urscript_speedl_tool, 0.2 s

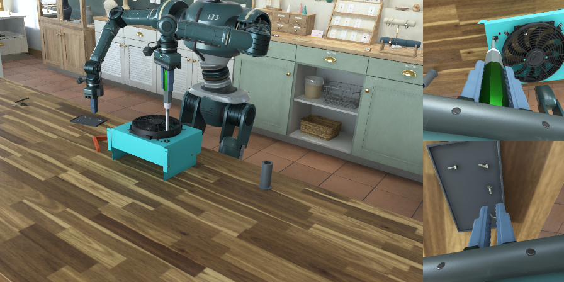R -533 718 2068, 0 100 0, 25 0 97, 10. L -132 424 1504, 1 100 1, -55 0 84, 27. Base. Camera 770, 2 38 92, 100 -5 0

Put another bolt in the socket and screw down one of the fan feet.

speedl(in_tool([0.041, -0.001, 0.072, 0.00, 0.00, 0.08]), a=5) # right
rq_move(232) # right
speedl(in_tool([0.000, 0.000, 0.000, 0.00, 0.00, 0.00]), a=5) # left
rq_move(255) # left
set_base([0.000, 0.000, 0.00])
